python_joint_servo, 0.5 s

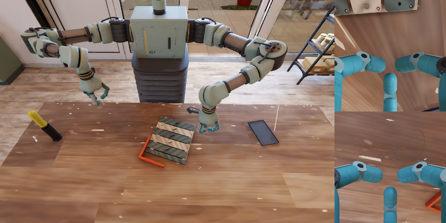R joints 101 64 -94 130 -119 112 136, 370 -291 173, 0 0 -100, 30 95 0, 22, tips 0 -19 133, 16 9 132, -16 9 132. L joints 99 45 -117 116 -124 86 -125, 450 247 54, 5 10 -99, -99 -14 -7, 15, tips 0 15 133, 13 -8 133, -13 -8 133. Torso joints 300. Base. Camera 896 66 748, -63 -2 -78, -3 100 -1
right.servo_j([1.767, 1.116, -1.636, 2.262, -2.070, 1.951, 2.380])
right.gripper.move(0.022)
right.move_thumb(0.000, -0.019, 0.133)
right.move_index(0.016, 0.009, 0.132)
right.move_middle(-0.016, 0.009, 0.132)
left.servo_j([1.728, 0.783, -2.048, 2.018, -2.158, 1.508, -2.183])
left.gripper.move(0.015)
left.move_thumb(0.000, 0.015, 0.133)
left.move_index(0.013, -0.008, 0.133)
left.move_middle(-0.013, -0.008, 0.133)
torso.move(0.300)
base.move(0.000, 0.000, 0.000)

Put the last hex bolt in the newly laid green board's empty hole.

right.servo_j([1.767, 1.115, -1.636, 2.261, -2.071, 1.952, 2.381])
left.servo_j([1.806, 0.991, -2.166, 1.940, -2.193, 1.475, -2.480])
left.move_index(0.014, -0.007, 0.133)
